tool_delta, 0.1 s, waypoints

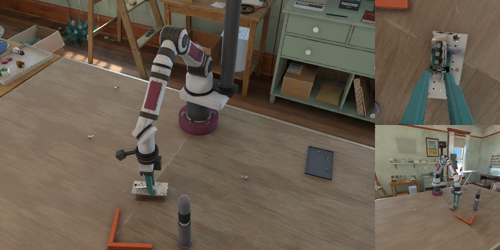R -127 887 690, -1 100 -1, 8 1 100, 23. Camera 1718, -1 67 75, 100 1 0

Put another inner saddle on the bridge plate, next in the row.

R501500511501501501492
